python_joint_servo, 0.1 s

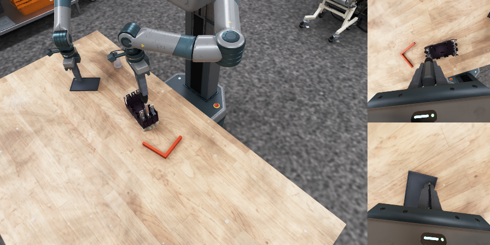R joints 77 30 -104 79 -98 68 90, 669 -201 19, 0 0 -100, -62 -79 0, 5. L joints 87 49 -86 108 86 -95 -136, 582 288 241, 0 7 -100, -26 -96 -7, 29. Torso joints 751. Base. Camera 1005 968 1083, -41 -42 -81, -72 70 0
right.servo_j([1.344, 0.520, -1.816, 1.374, -1.715, 1.179, 1.574])
right.gripper.move(0.005)
left.servo_j([1.518, 0.852, -1.508, 1.885, 1.507, -1.665, -2.373])
left.gripper.move(0.029)
torso.move(0.751)
base.move(0.000, 0.000, 0.000)

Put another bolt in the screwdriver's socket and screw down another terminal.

right.gripper.move(0.000)
left.servo_j([1.507, 0.854, -1.510, 1.887, 1.501, -1.652, -2.373])
left.gripper.move(0.000)
